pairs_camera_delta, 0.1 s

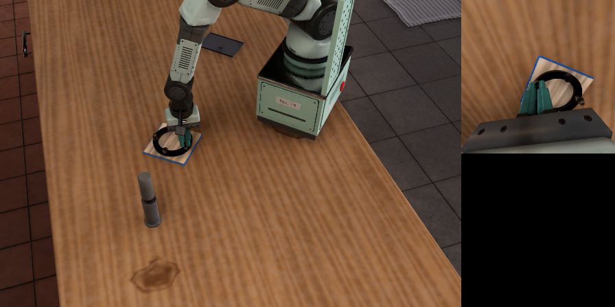R -139 -38 1525, 0 67 75, -98 15 -13, 7. Camera 1928, 0 -66 -75

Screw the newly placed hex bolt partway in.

position x=+0 y=+1 z=+1 rotation rx=+0.0 ry=+15.9 rz=+18.1 grip=-2
